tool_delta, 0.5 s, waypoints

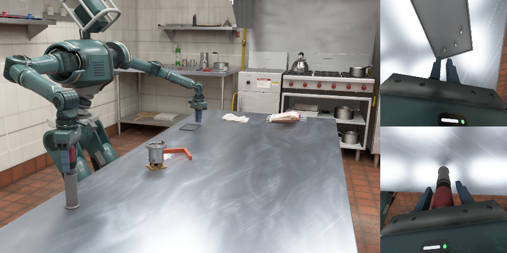R -377 408 1140, 0 100 0, -5 0 -100, 58. L 58 518 2302, 0 100 -1, -64 1 77, 14. Base. Camera 553, 0 24 97, 100 -1 0

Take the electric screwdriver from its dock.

R499500500500500500454 L500500500500500500500
